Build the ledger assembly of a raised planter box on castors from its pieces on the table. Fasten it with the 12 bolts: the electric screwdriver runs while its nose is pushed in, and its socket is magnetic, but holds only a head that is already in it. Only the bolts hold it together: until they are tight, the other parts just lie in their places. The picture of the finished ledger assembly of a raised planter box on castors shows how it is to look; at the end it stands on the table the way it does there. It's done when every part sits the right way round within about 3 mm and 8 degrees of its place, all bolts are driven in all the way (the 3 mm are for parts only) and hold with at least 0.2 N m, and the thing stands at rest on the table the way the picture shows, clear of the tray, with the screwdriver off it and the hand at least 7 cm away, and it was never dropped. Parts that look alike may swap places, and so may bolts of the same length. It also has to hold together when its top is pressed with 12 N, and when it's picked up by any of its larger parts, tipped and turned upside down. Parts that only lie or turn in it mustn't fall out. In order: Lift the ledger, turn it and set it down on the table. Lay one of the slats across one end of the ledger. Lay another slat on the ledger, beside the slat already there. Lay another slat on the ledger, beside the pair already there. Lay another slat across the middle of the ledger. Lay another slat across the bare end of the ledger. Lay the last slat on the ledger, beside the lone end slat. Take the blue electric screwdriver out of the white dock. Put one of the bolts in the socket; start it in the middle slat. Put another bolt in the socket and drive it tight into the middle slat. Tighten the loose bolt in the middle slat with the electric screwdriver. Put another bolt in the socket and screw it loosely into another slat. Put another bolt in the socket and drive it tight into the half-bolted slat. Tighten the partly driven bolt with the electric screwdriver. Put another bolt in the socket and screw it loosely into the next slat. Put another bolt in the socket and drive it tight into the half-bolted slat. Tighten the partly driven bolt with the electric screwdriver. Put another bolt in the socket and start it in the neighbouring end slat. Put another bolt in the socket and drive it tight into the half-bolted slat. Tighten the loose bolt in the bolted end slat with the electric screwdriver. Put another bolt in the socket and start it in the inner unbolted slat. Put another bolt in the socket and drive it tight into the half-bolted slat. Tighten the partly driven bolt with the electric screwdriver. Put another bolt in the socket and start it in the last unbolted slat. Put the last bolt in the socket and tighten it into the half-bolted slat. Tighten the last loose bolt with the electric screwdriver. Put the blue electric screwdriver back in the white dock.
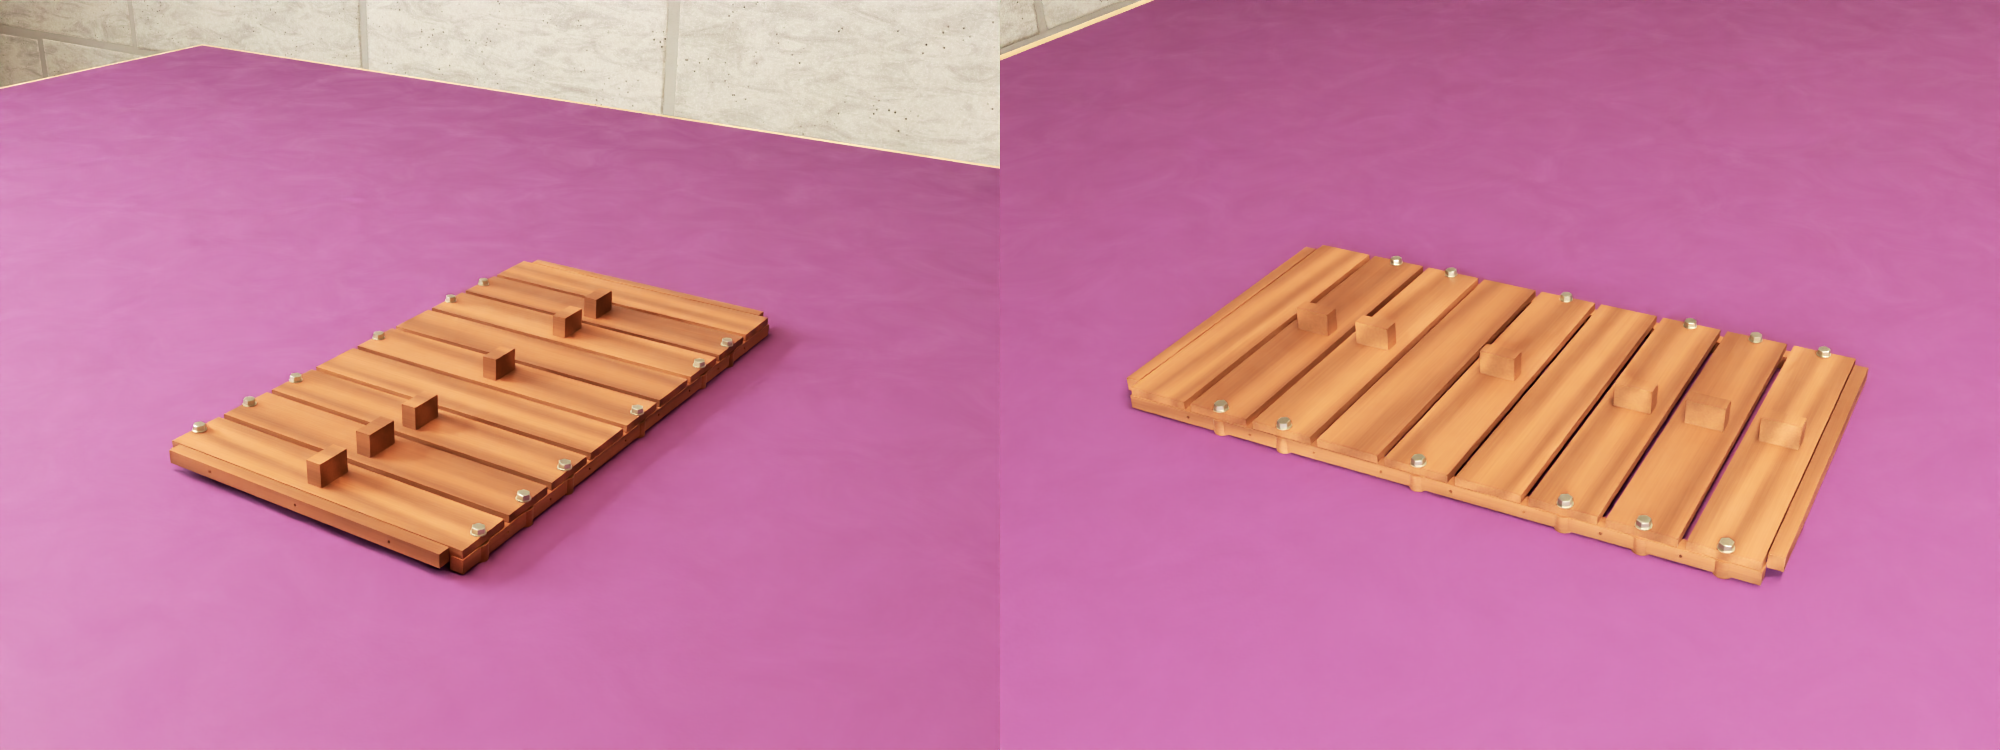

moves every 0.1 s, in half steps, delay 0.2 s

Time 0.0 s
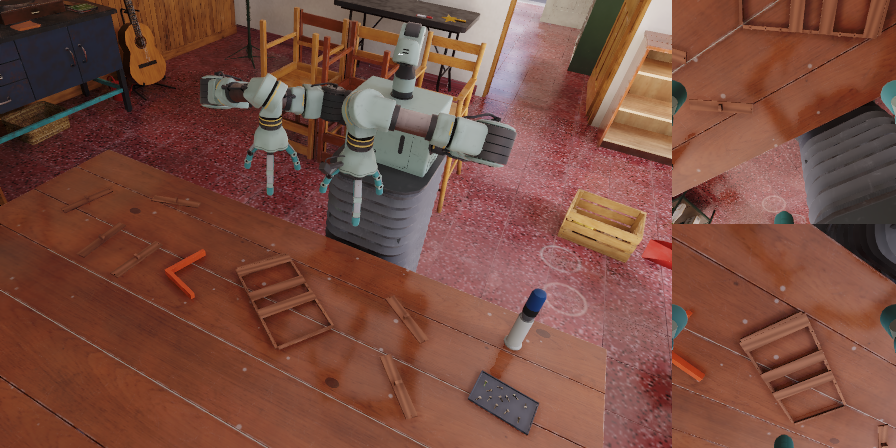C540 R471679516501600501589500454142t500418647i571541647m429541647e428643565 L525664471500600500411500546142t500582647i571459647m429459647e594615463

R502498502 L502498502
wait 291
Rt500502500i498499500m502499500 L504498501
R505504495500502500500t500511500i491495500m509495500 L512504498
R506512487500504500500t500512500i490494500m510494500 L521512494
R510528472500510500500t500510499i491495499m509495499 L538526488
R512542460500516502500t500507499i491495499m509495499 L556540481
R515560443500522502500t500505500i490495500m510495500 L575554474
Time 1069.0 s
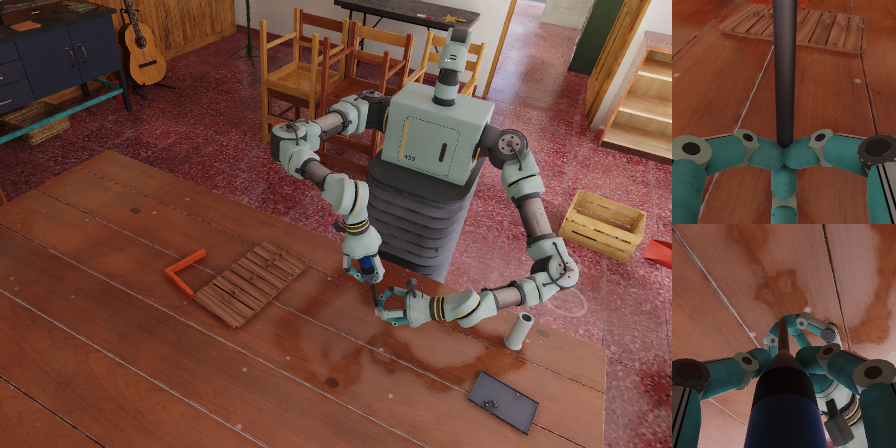C540 R538705446530595493595472516021t500482646i517509646m483508646e484650511 L547734444413540527507454589000t500508632i506496632m493497632e663704456

Rt498519489
Rt498519489
Rt498519489
Rt498519490
Rt498519490
Rt498519489
Rt498519489
Rt498519489
Rt498519489
Rt498519490
Rt498519490
Rt498519489
Rt498519489
Rt498519489
Rt498519490
Rt498519490
Rt498519489
Rt498519489
Rt498519490
Rt498519490
R501494504t498519490
Rt498519489 Lt500499499i499501498m502501499
Rt498519489 Lt500505500i504498500m496498500
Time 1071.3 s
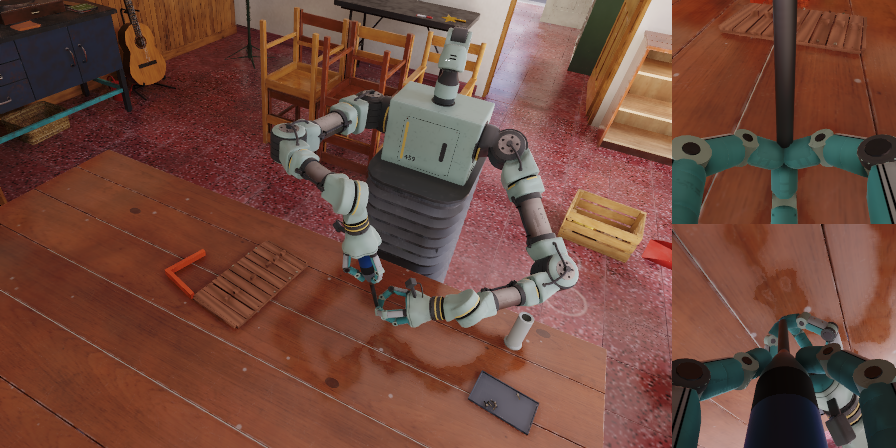C540 R538705446530595493595471515021t500482646i517509646m483508646e484650511 L547734444413540527507454589000t500508632i506496632m493497632e663704456

Rt498519490 Lt500506501i506497501m494496501
Rt498519490m529485480 Lt500505501i505497501
Rt498519490 Lt500503501m497498501
Rt498519490i472487481 Lt500502500
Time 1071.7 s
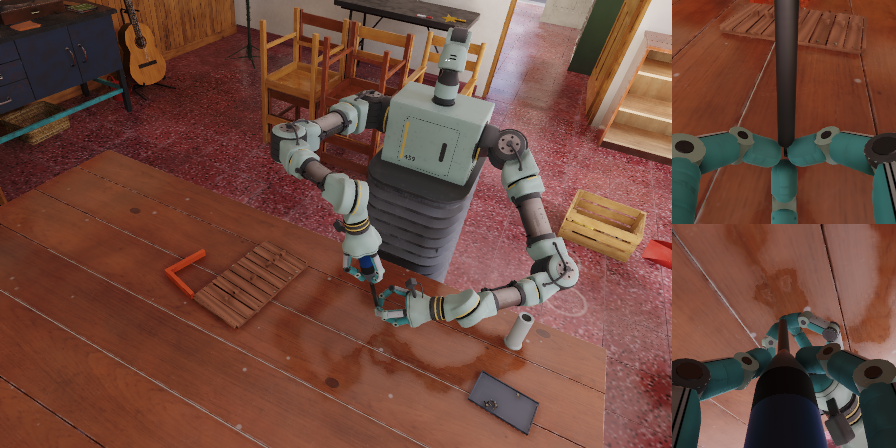C540 R539704447530595493595472515021t500482646i517509646m483508646e484650511 L547734444413540527507454589008t500513632i510494632m490494632e663704456

Rt498519490 Lt500502500
Rt498519490m528485480 Lt500501500i501500500m499499500
R498494502t498519490
R496490503t498519490 L503496504
R495482505t498519490 L508494501
R493476505t498519490 L514490500
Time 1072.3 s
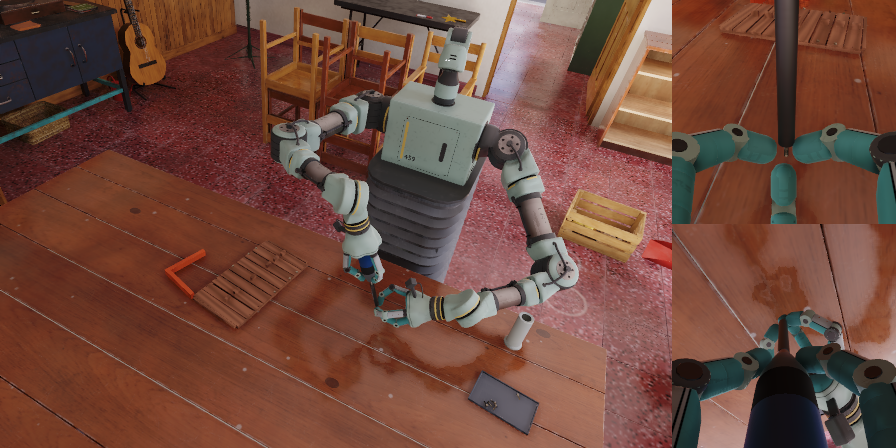C540 R538704446530595493595472515021t500482646i517509646m483508646e484650511 L547734444413540527507454589014t500515633i513493633m487492633e663704456

R493474505t498519490 L518488497
R495480505t498519490 L516490499
R497486505t498519490
Rt498519490 L504496501
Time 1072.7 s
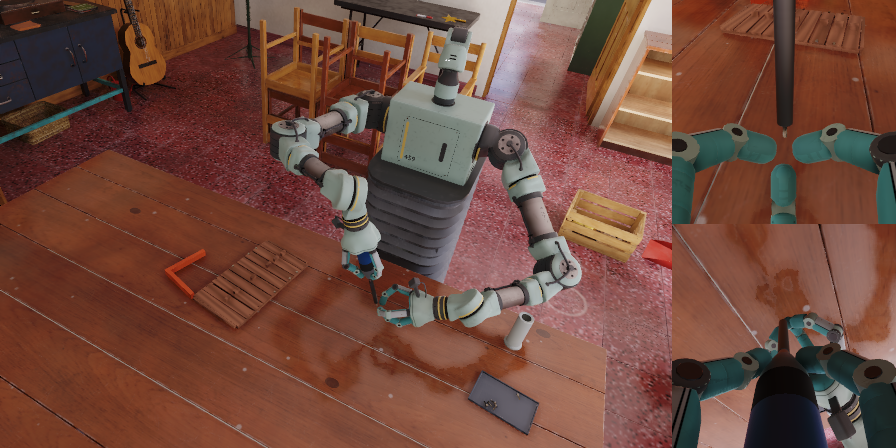C540 R537701447530595493595471515021t500482646i517509646m483508646e483648511 L549733443413540527507454589014t500515633i513493633m487492633e665703457

Rt498519490 L500496502
Rt498519490
Rt498519490
Rt498519490
Rt498519490
Rt498519490
Rt498519490
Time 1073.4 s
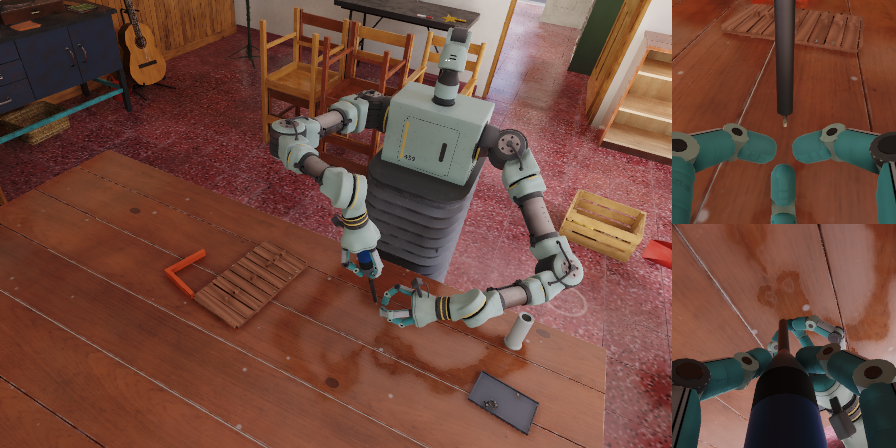C540 R537701447530595493595472515021t500482646i517509646m483508646e483648511 L550733443413540527507454589014t500515633i513493633m487492633e666703457

Rt498519490
Rt498519490
Rt498519490
Rt498519490
Rt498519490
Rt498519490
Rt498519490
Rt498519490
Rt498519490
Rt498519490
Rt498519490
Rt498519490
Rt498519490m529486480
Rt498519490
Rt498519490
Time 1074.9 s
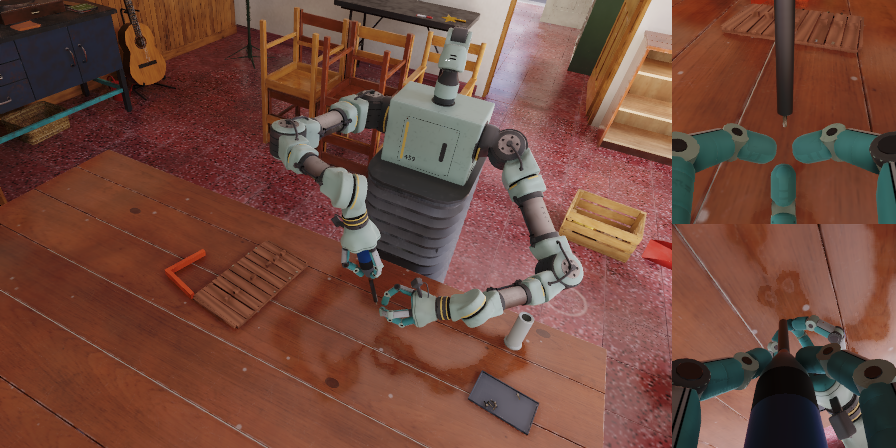C540 R537701447530595493595472515021t500482646i517509646m483508646e483648511 L550733443413540527507454589014t500515633i513493633m487492633e666703457

Rt498519490
Rt498519490
Rt498519490
Rt498519490
Rt498519490
Rt498519490
Rt498519490
Rt498519490m528485480
Rt498519490
Rt498519490
Rt498519490
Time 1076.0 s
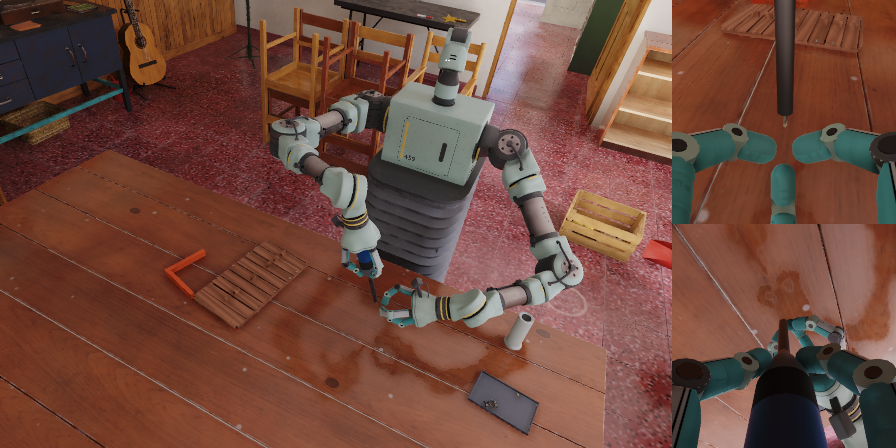C540 R537701447530595493595472515021t500482646i517509646m483508646e483648511 L550733443413540527507454589014t500515633i513493633m487492633e666703457

Rt498519490
Rt498519490
Rt498519490
Rt498519490
Rt498519490
Rt498519490
Rt498519490
Rt498519490
Rt498519490
Rt498519490
Rt498519490
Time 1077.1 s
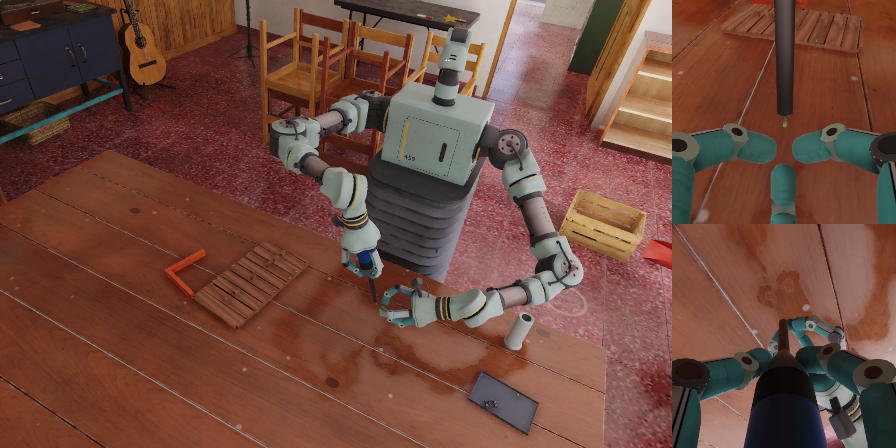C540 R537701447530595493595472515021t500482646i517509646m483508646e483648511 L550733443413540527507454589014t500515633i513493633m487492633e666703457

Rt498519490
Rt498519490
Rt498519490
Rt498519490
Rt498519490
Rt498519490
Rt498519490
Rt498519490
Rt498519490m529486480
Rt498519490
Rt498519490
Rt498519490
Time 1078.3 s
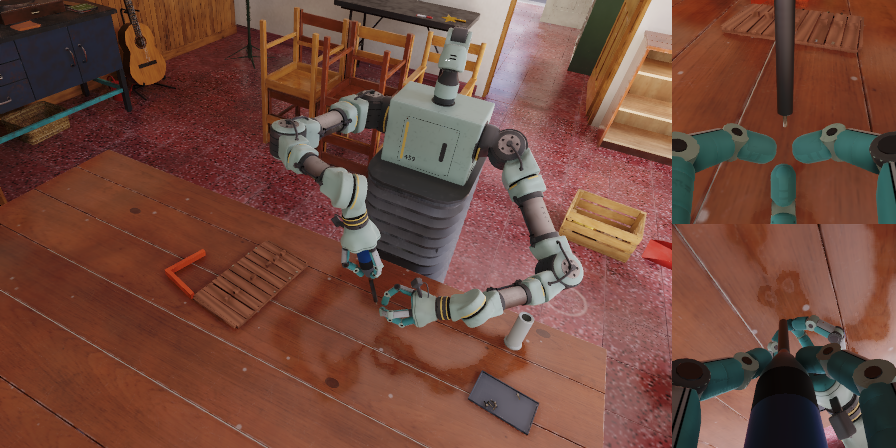C540 R537701447530595493595472515021t500482646i517509646m483508646e483648511 L550733443413540527507454589014t500515633i513493633m487492633e666703457

Rt498519490
Rt498519490
Rt498519490
Rt498519490
Rt498519490
Rt498519490
Rt498519490
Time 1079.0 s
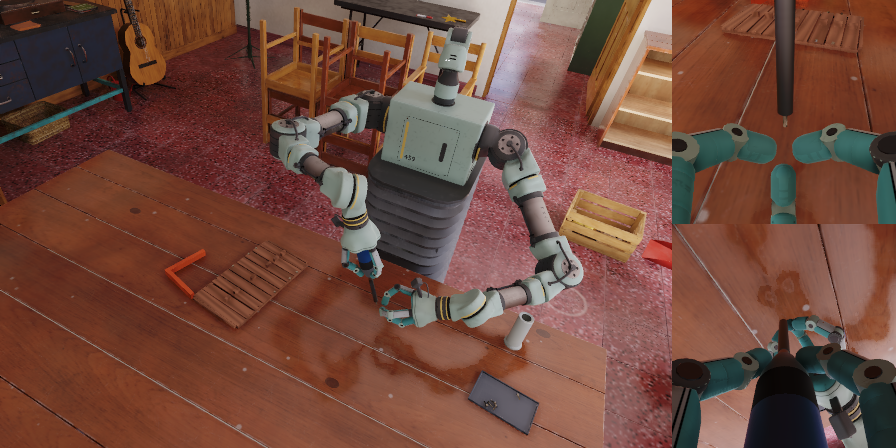C540 R537701447530595493595472515021t500482646i517509646m483508646e483648511 L550733443413540527507454589014t500515633i513493633m487492633e666703457

Rt498519490
Rt498519490
Rt498519490
Rt498519490
Rt498519490
Rt498519490
Rt498519490
Rt498519490
Rt498519490
Rt498519490
Rt498519490
Rt498519490
Rt498519490m528485480
Rt498519490
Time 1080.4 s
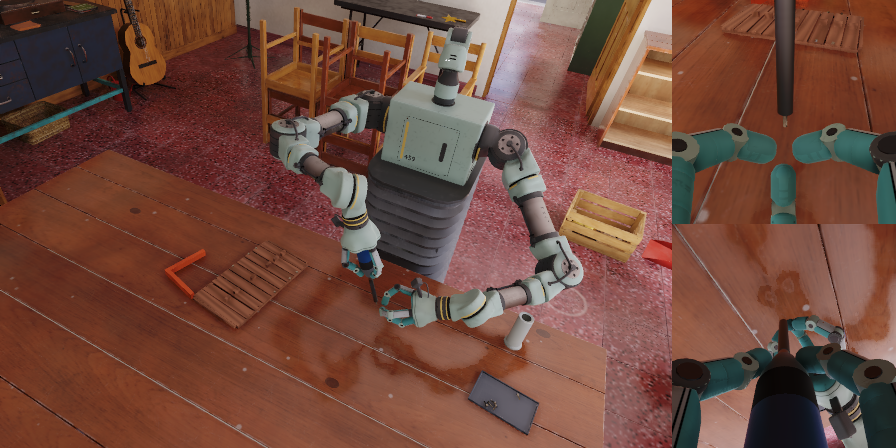C540 R537701447530595493595472515021t500482646i517509646m483508646e483648511 L550733443413540527507454589014t500515633i513493633m487492633e666703457

Rt498519490
Rt498519490
Rt498519490
Rt498519490
Rt498519490
Rt498519490
Rt498519490
Rt498519490
Rt498519490
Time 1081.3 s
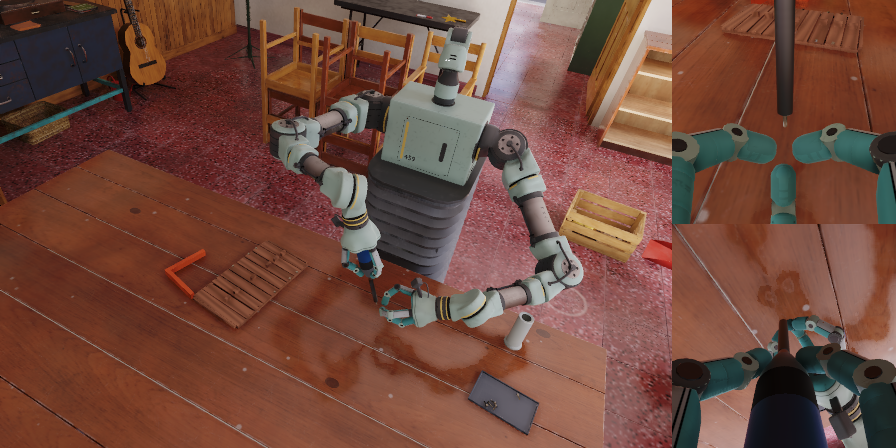C540 R537701447530595493595472515021t500482646i517509646m483508646e483648511 L550733443413540527507454589014t500515633i513493633m487492633e666703457

Rt498519490
Rt498519490
Rt498519490
Rt498519490
Rt498519490
Rt498519490
Rt498519490
Rt498519490
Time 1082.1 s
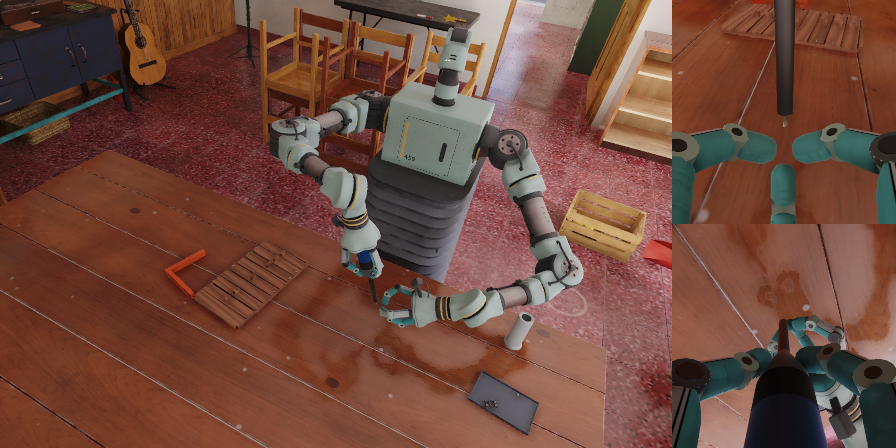C540 R537701447530595493595472515021t500482646i517509646m483508646e483648511 L550733443413540527507454589014t500515633i513493633m487492633e666703457

Rt498519490m529486480
Rt498519490
Rt498519490
Rt498519490
Rt498519490
Rt498519490
Rt498519490
Rt498519490
Rt498519490
Rt498519490
Rt498519490
Rt498519490
Rt498519490
Rt498519490
Rt498519490
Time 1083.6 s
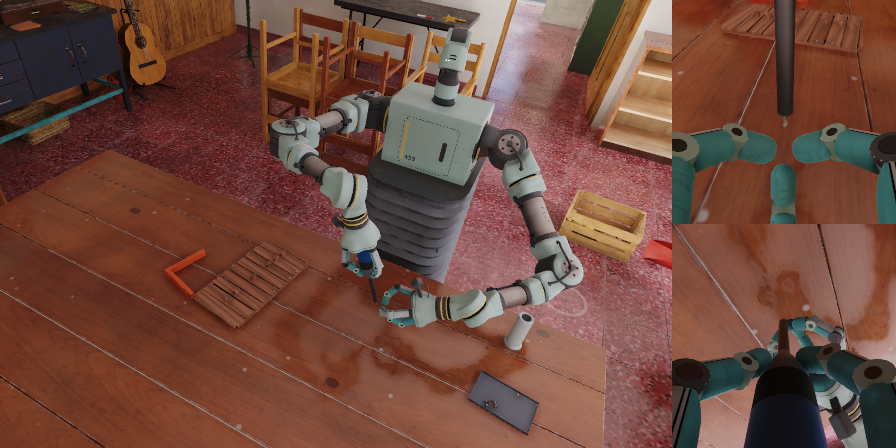C540 R537701447530595493595472515021t500482646i517509646m483508646e483648511 L550733443413540527507454589014t500515633i513493633m487492633e666703457

Rt498519490
Rt498519490
Rt498519490
Rt498519490
Rt498519490
Rt498519490
Rt498519490
Rt498519490
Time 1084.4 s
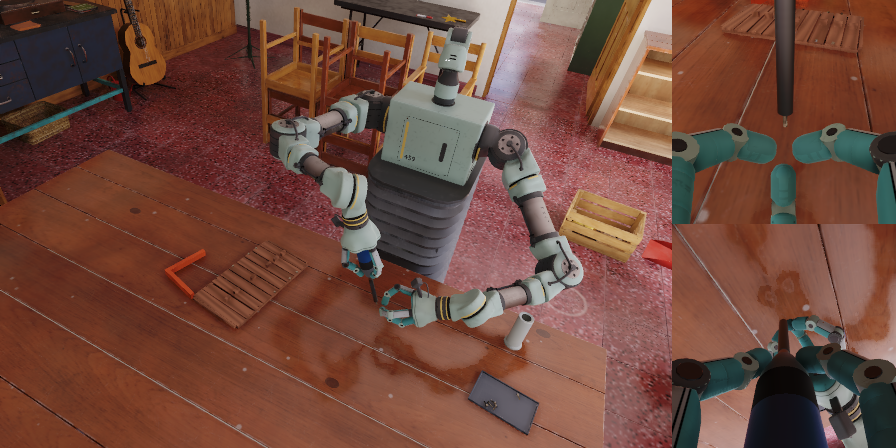C540 R537701447530595493595472515021t500482646i517509646m483508646e483648511 L550733443413540527507454589014t500515633i513493633m487492633e666703457

Rt498519490
Rt498519490
Rt498519490
Rt498519490
Rt498519490
Rt498519490
Rt498519490m528485480
Rt498519490
Rt498519490
